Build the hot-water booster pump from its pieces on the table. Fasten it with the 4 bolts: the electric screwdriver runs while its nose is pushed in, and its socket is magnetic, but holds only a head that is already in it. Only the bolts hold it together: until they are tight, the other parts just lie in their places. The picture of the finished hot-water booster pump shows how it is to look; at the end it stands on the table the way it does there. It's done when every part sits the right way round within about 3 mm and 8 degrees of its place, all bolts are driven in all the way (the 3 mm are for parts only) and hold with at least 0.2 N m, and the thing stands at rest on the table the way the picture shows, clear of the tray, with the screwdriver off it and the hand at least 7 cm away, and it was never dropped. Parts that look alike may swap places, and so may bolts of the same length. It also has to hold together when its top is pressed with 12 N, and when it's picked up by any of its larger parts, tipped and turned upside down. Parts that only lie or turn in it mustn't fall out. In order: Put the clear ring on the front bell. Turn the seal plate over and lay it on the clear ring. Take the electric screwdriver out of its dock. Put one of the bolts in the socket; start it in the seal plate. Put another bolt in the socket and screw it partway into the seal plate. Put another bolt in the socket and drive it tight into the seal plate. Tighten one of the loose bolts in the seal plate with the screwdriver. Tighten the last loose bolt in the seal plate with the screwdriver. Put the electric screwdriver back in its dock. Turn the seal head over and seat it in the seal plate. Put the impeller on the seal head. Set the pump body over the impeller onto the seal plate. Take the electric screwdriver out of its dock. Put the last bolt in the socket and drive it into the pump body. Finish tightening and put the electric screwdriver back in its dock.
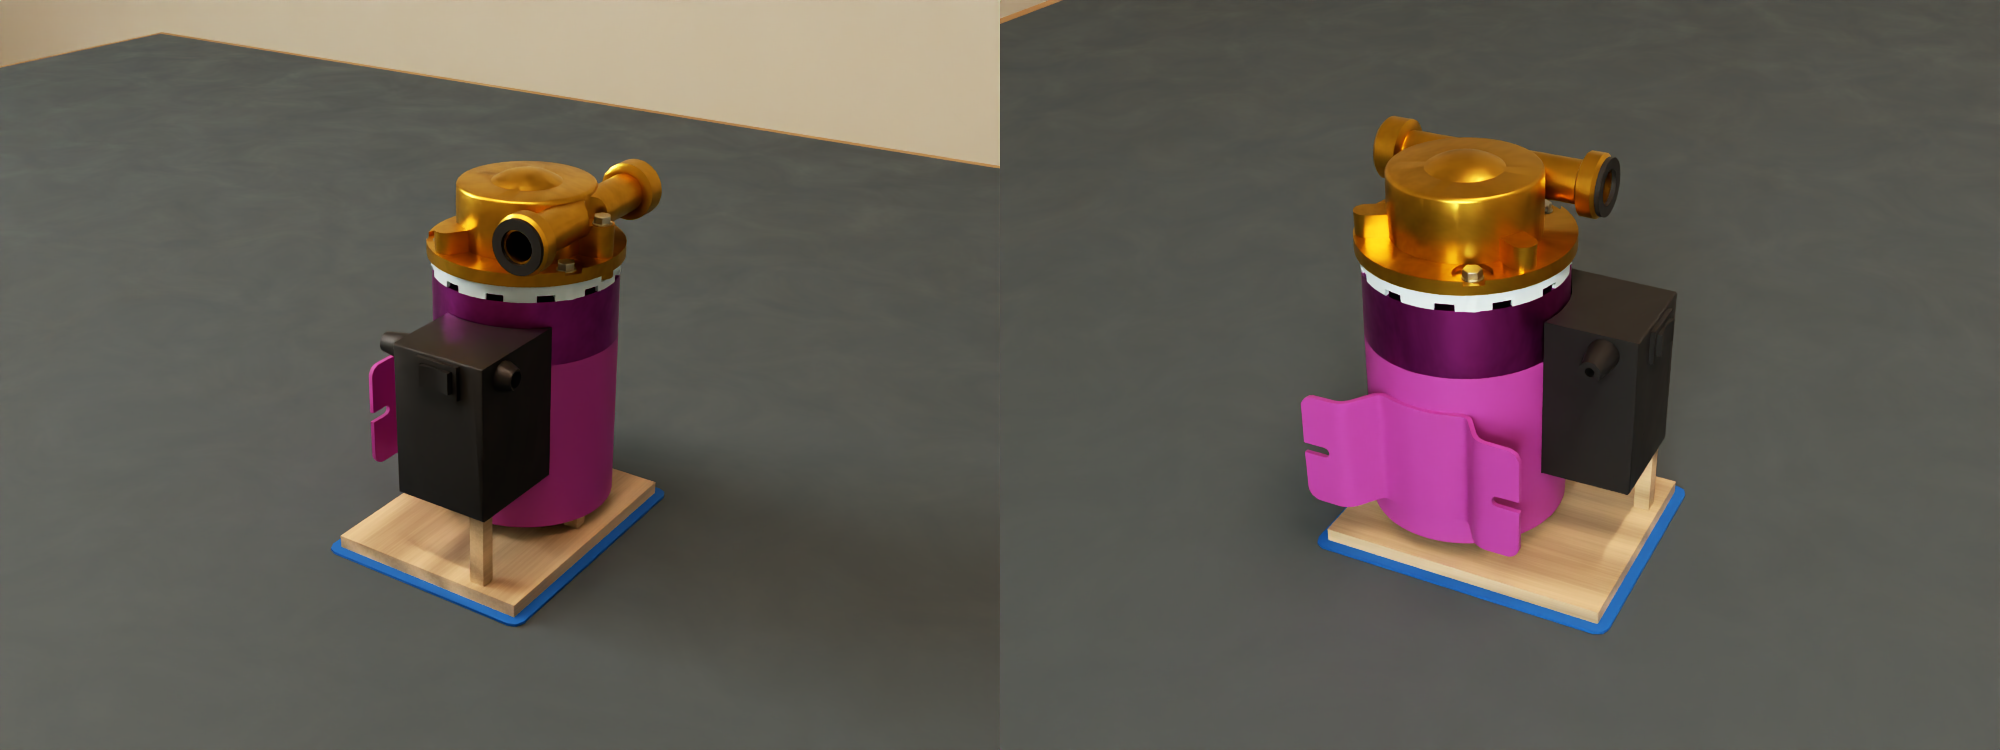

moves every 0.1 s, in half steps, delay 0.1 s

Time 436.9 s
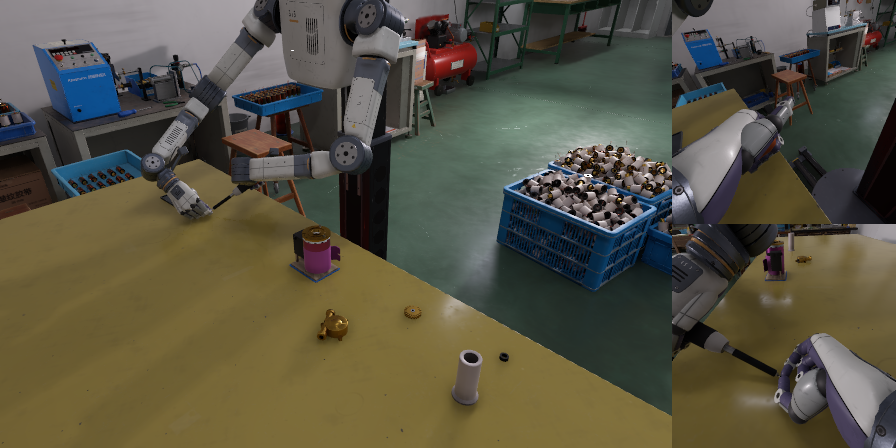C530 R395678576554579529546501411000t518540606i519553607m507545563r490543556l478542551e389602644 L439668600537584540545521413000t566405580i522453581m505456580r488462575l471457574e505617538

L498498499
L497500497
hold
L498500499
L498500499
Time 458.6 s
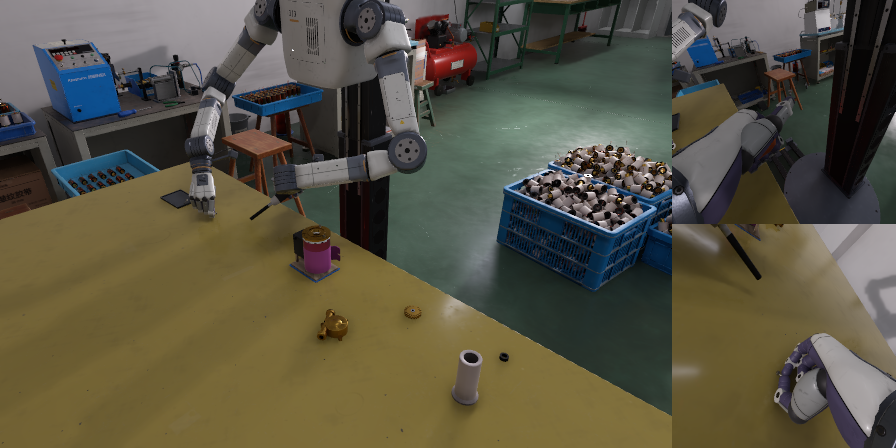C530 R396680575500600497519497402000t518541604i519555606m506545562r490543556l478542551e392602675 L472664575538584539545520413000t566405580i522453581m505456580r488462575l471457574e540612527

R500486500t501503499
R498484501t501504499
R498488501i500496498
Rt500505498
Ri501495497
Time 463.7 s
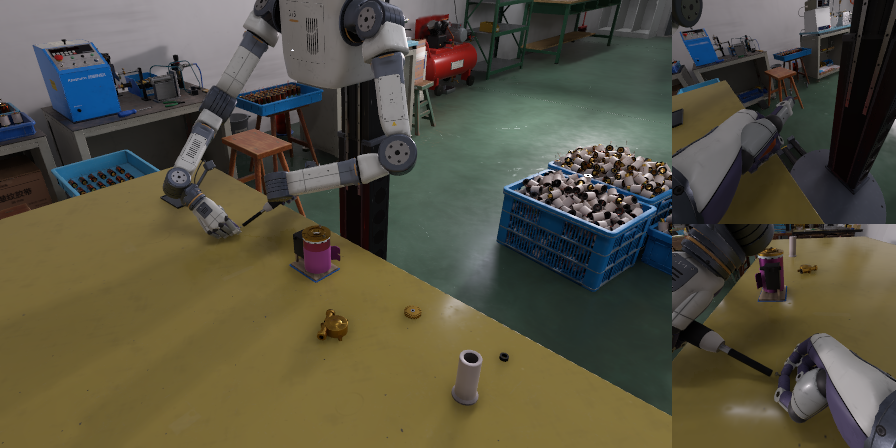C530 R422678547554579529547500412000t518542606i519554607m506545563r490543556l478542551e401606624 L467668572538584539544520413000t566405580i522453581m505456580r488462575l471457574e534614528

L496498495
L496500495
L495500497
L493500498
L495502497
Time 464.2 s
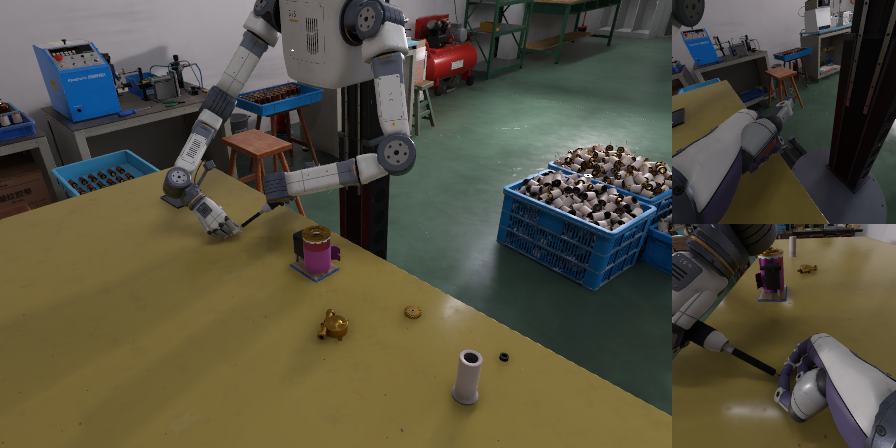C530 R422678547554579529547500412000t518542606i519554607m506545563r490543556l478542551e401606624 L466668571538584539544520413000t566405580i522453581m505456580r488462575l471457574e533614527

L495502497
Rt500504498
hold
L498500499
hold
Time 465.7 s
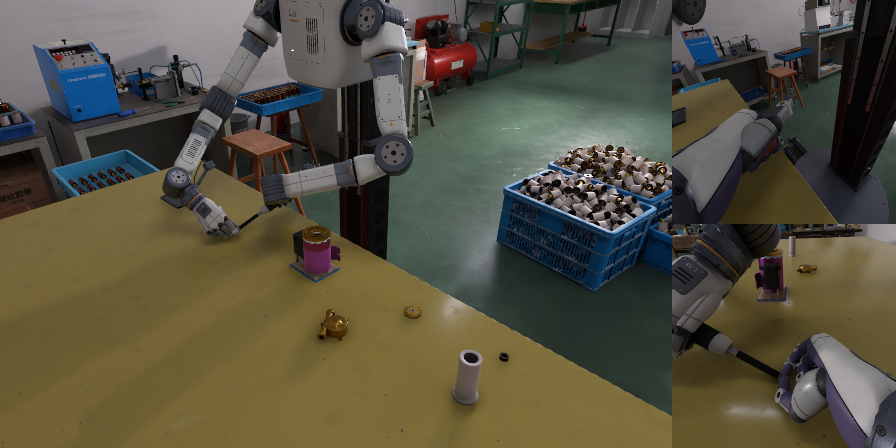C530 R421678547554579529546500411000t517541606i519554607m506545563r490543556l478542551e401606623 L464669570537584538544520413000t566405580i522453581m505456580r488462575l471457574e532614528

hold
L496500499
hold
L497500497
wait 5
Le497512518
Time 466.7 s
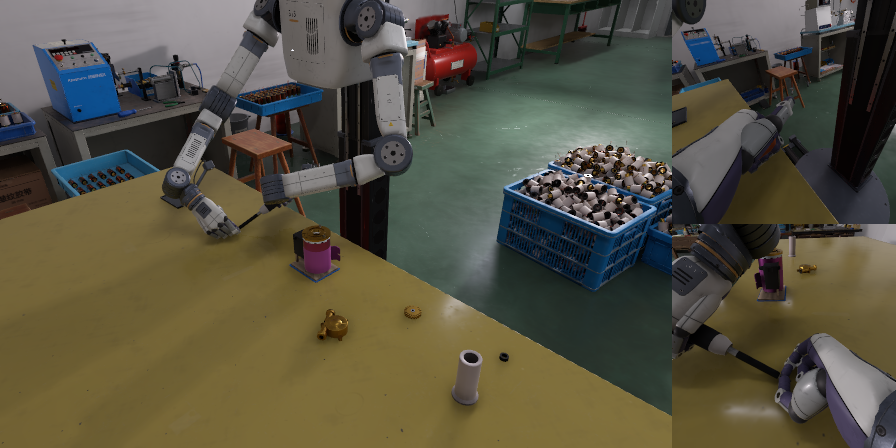C530 R421678547554579528546500411000t517541606i519554607m506545563r490543556l478542551e401606623 L464669570537584538544520413000t566405580i522453581m505456580r488462575l471457574e532614528

hold
hold
L497498497
L496498495
hold
L496500495
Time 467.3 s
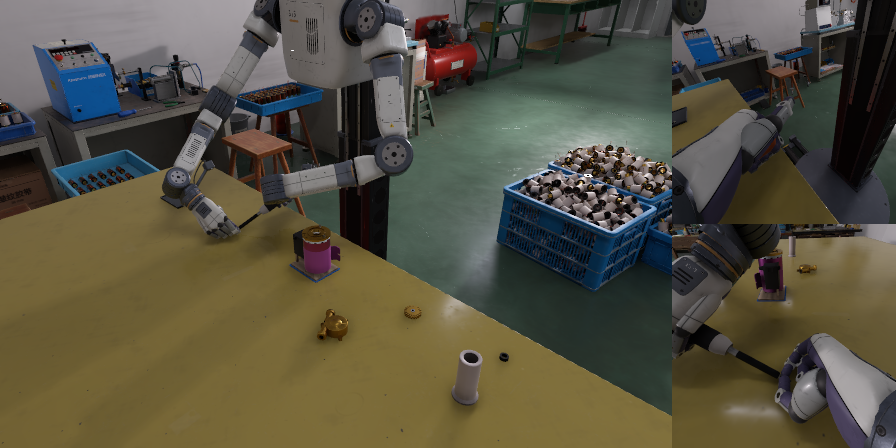C530 R421678547554579528546500411000t517541606i519554607m506545563r490543556l478542551e401606623 L464669570537584538544520413000t566405580i522453581m505456580r488462575l471457574e532615530

L497502497
hold
L496498499
hold
L494498500
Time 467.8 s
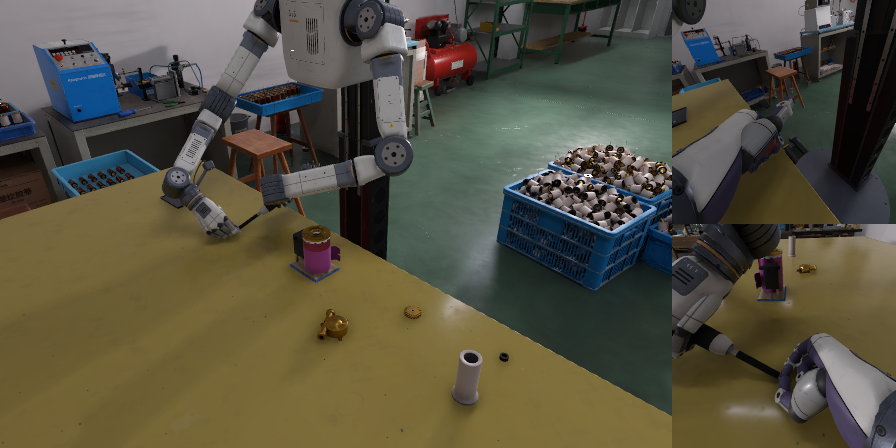C530 R421678547554579528546500411000t517541606i519554607m506545563r490543556l478542551e401606623 L464669570537585538544520413000t566405580i522453581m505456580r488462575l471457574e532615530

hold
L496502499
Rt502504499 L497500497
hold
hold
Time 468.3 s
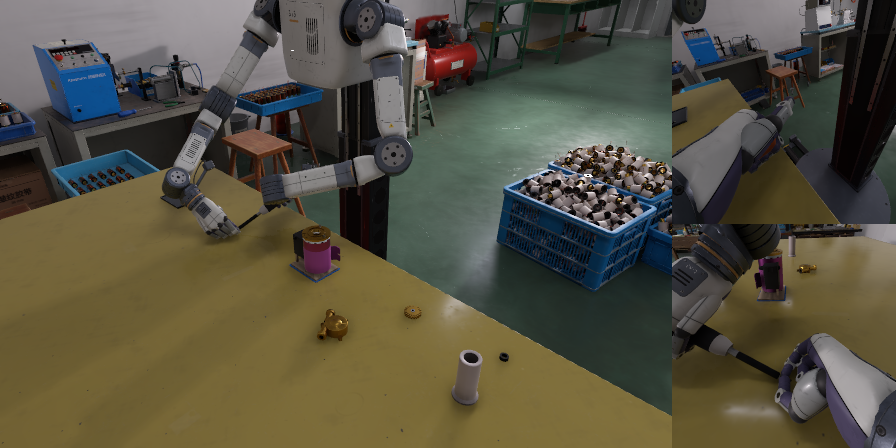C530 R421678547554579529546500411000t517541606i519554607m506545563r490543556l478542551e401606623 L464669570537585538544520413000t566405580i522453581m505456580r488462575l471457574e532615530

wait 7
L499498498
L504496499
L509492502
L512492505
L512492507
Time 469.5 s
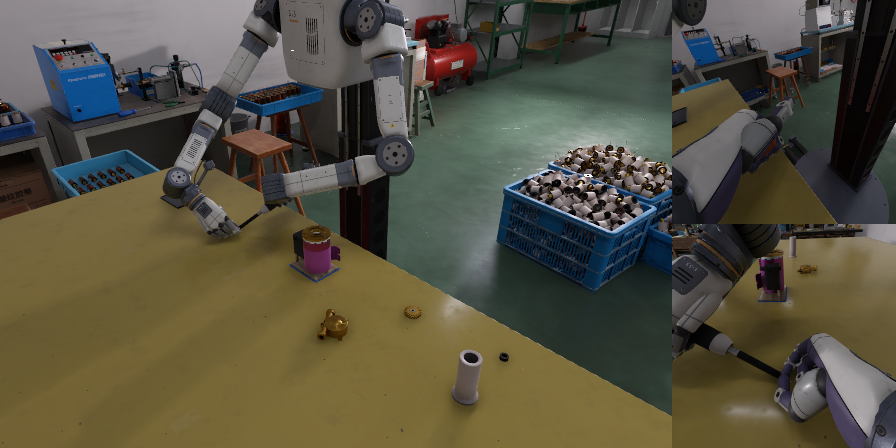C530 R422678547554579529547500412000t519541606i519554607m506545563r490543556l478542551e401606624 L465669570537584538544520413000t566405580i522453581m505456580r488462575l471457574e533615530

L512490507
L510490506
hold
L501498502
hold
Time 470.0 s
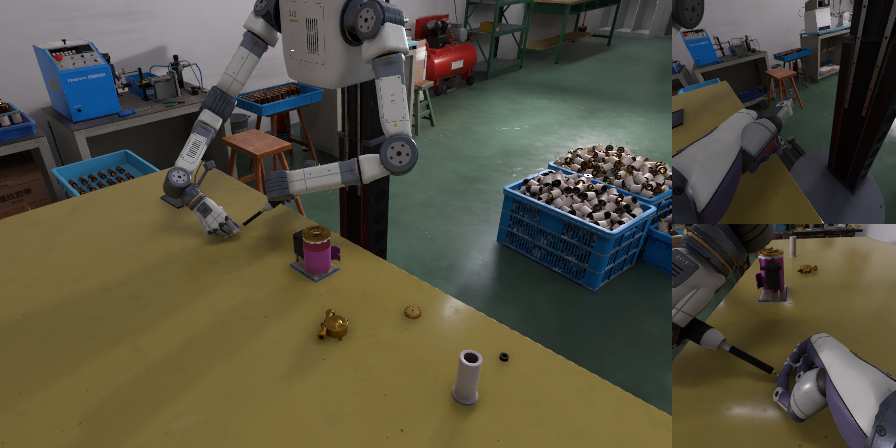C530 R422678547554579529547500412000t520541606i519554607m506545563r490543556l478542551e401606624 L467667571538584539544520413000t566405580i522453581m505456580r488462575l471457574e535615530

hold
R500500500
Rt500501499i501498498
Rt500499500i500501500
Rt500497500i500503500
Rt500495500i499505500
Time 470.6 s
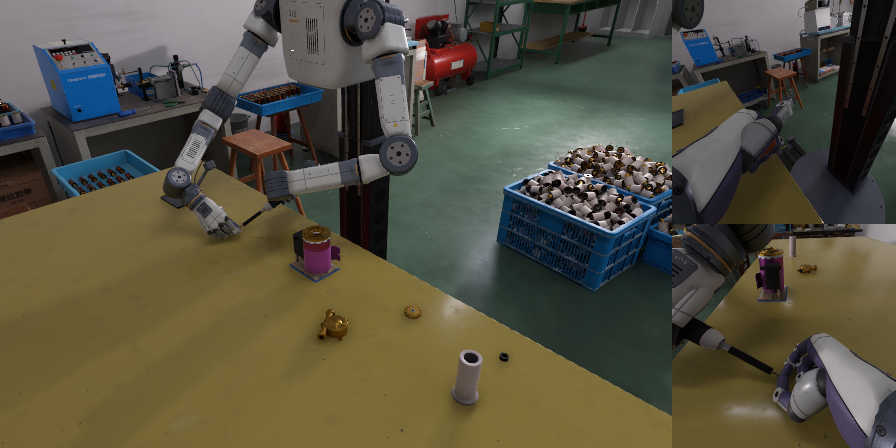C530 R422678547554579529547500411000t520540606i519555607m506545563r490543556l478542551e401606624 L467667571538584539544520413000t566405580i522453581m505456580r488462575l471457574e535615530

Rt499493500i499506500m500499504r500498503l500499503
Rm500499506r500499503
Rt498497500i499503501m500500507r500498507l501498506
Ri500501501m500500506r500500504
Rt499499500m500500502r500499502l500500503
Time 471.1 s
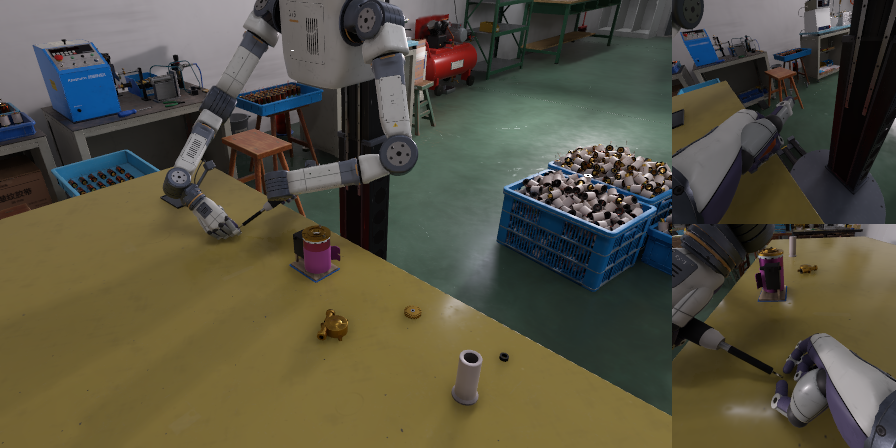C530 R422678547554579529547500412004t518534606i518561608m506544570r490541562l479539556e401606624 L467667571538584539544520413000t566405580i522453581m505456580r488462575l471457574e535615530

Rm500500502r500500502l500500502 L502498501
Rm500500502l500500502 L505494503
Rr500500502l501499502 L510490506
Rm500500502r500500502 L512488507
Rm500500502 L515488508
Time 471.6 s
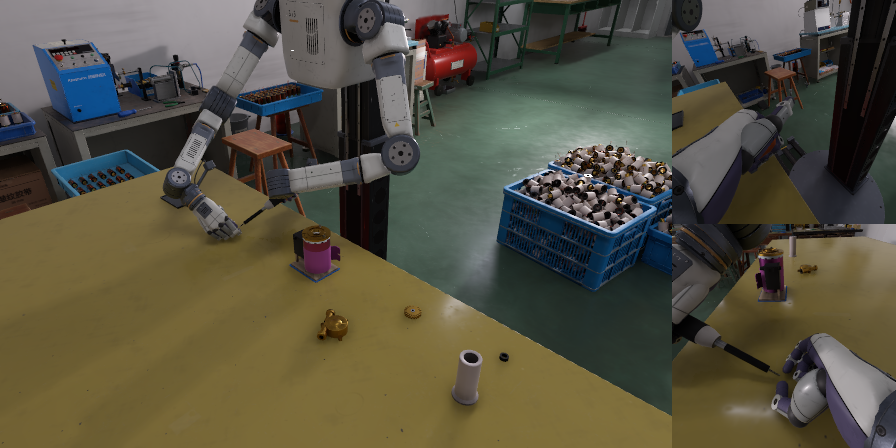C530 R422678547554579529547500412005t518533606i518561608m506544573r490541564l479539559e401606624 L469666572538584539544520413000t566405580i522453581m505456580r488462575l471457574e537614530

L510490506500500500500
Rr500499501
hold
hold
hold
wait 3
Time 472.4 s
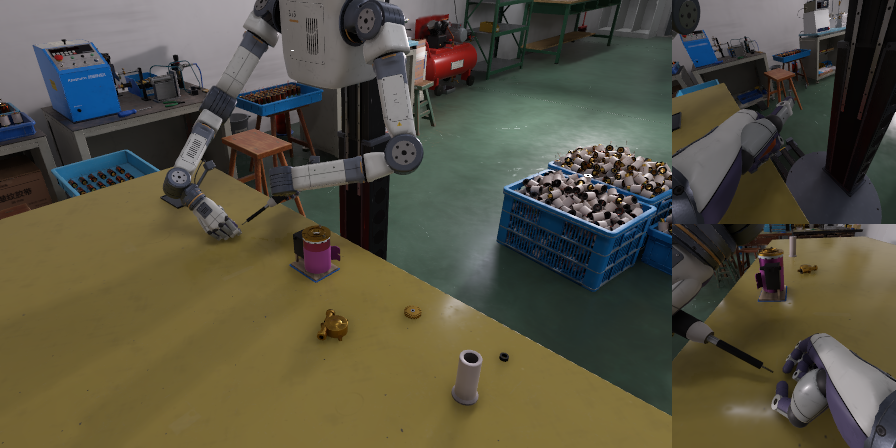C530 R422678547554579529547500412005t518533606i518561608m506544574r490540566l479539559e401606624 L470665573538584539544520413000t566405580i522453581m505456580r488462575l471457574e538614529

hold
hold
hold
hold
hold
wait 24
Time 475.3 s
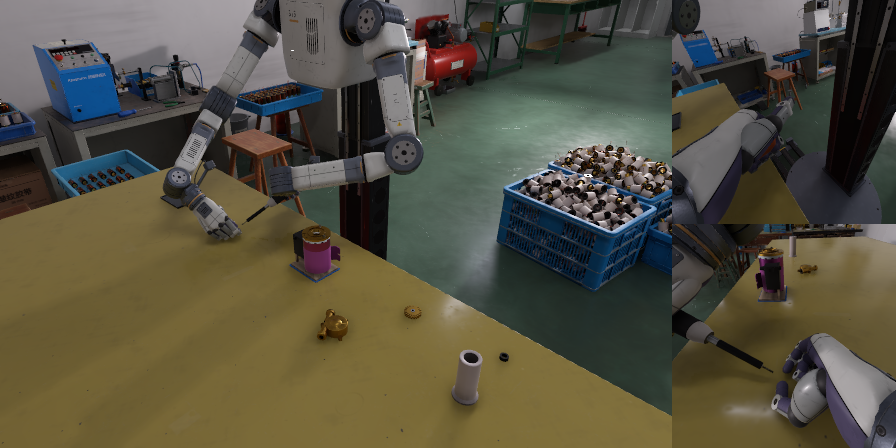C530 R422678547554579529547500412005t518533606i518561608m506544574r490540566l479539559e401606624 L470665573538584539544520413000t566405580i522453581m505456580r488462575l471457574e538614529

hold
hold
hold
hold
hold
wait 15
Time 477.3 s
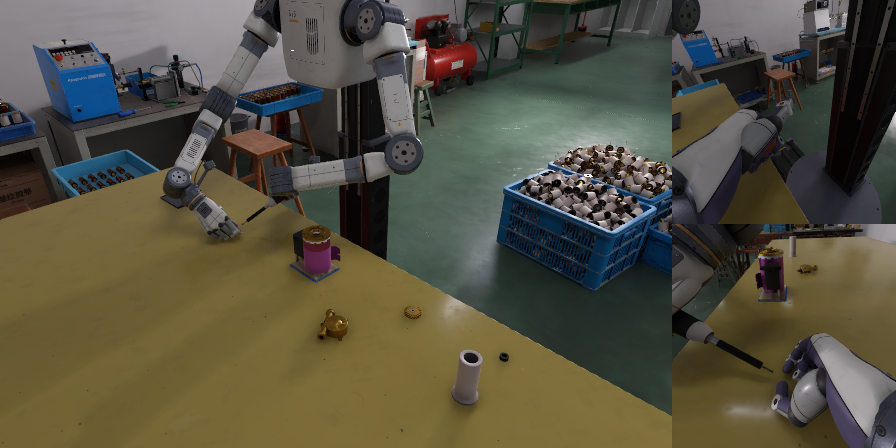C530 R422678547554579529547500412005t518533606i518561608m506544574r490540566l479539559e401606624 L470665573538584539544520413000t566405580i522453581m505456580r488462575l471457574e538614529

hold
R500490500 L500490500
R498470501 L499474498
R488454516501508504500 L491456498502498499500
R472450543504518507500e447492593 L481442499507492496500
R459460571505528511500 L466438503512488492500
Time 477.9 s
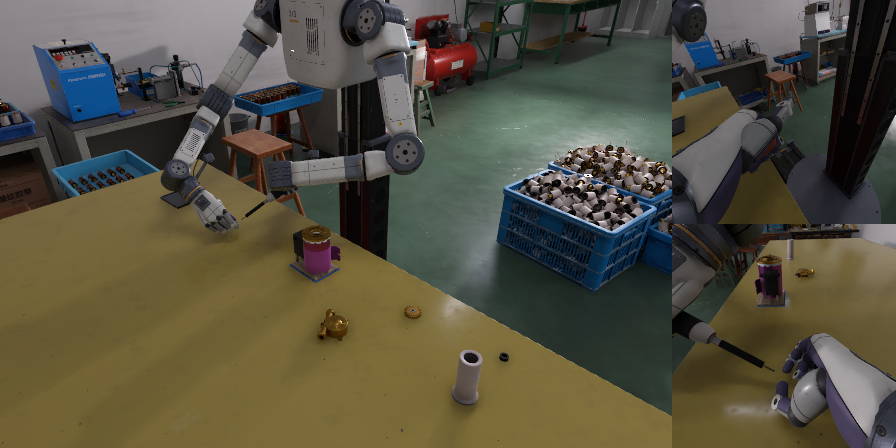C530 R420672549553580527543502410005t518533606i518561608m506544574r490540566l479539559e398606628 L469659573538583540545521413000t566405580i522453581m505456580r488462575l471457574e539614528

R453470584506532513500 L453438509518484489500
R449474587504536513500 L445440511519480486500
R449474587504536513500 L447444510521480486500
R453476584506536515500 L447446510521480486500
R457480578506534515500 L447448510521480486500
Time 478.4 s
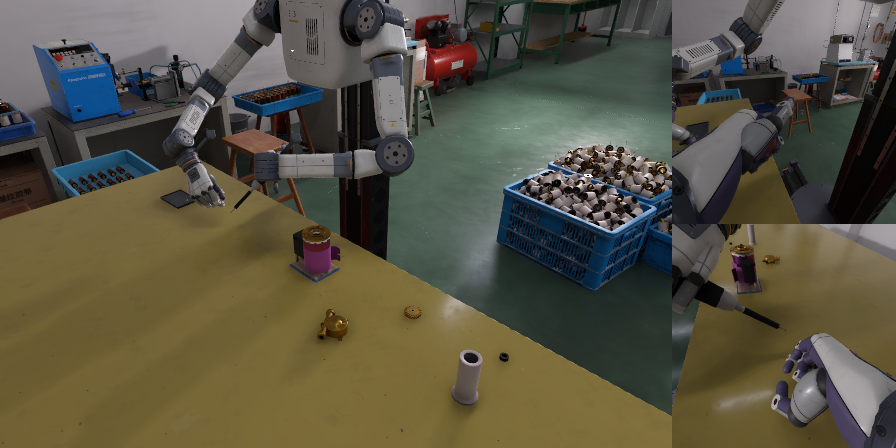C530 R407664572548586514511510401005t518533606i518561608m506544574r490540566l479539559e386599667 L456642576539569561563529427000t566405580i522453581m505456580r488462575l471457574e530615529

R469482569506534515500 L445448513521478486500
R485484558506536515500 L447450512523478485500
R501486548506536515500 L447448512521480486500
R513492538506536515500 L445446513522480488500
R523496529506536515500 L444444513522478488500
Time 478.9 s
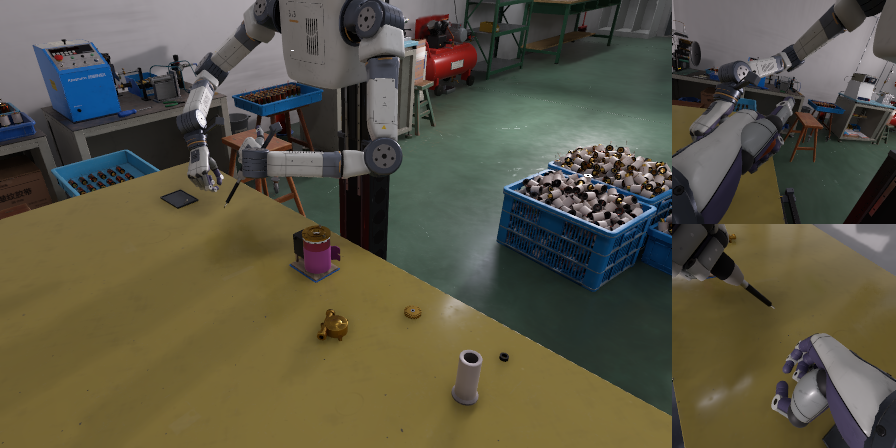C530 R403660586539592505478514403005t518533606i518561608m506544574r490540566l479539559e387591686 L441628580535550580578532446000t566405580i522453581m505456580r488463575l471457574e523617533

R533498522506536515500 L444446515521478486500
R541496520506534515500 L446446515521480486500
R544494517505536517500 L450448514521480486500
R544494517505536517500 L451448511521478486500
R544498515507536517500 L451448509521478486500
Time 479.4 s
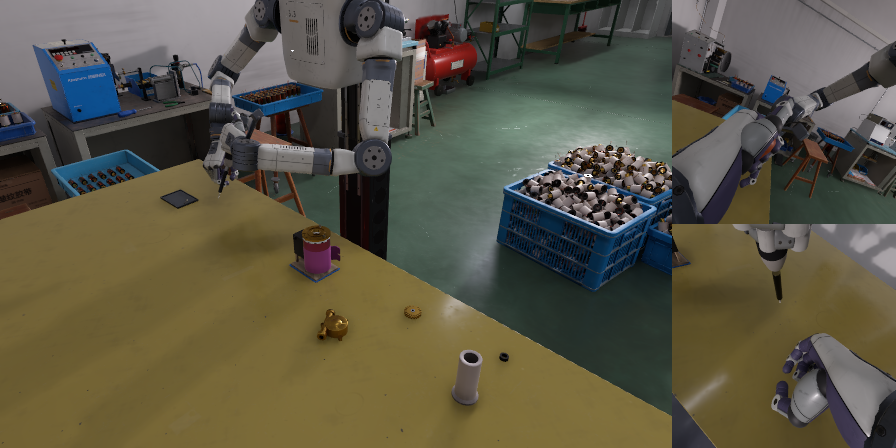C530 R413659590527596499448513416005t518533606i518561608m506544574r490540566l479539559e397598693 L427613584524528593590529468000t566405580i522453581m505456580r488463575l471457574e517619538

R542500516507536517500 L451450509521480486500
R542502516507536517500 L447452510521480486500e482500509
R542500517507536517500 L447452510521480486500e484496500
R540500516507534517500 L451450511519480486500
R540500516506534515500e565542486 L456450512517480487500e487494489
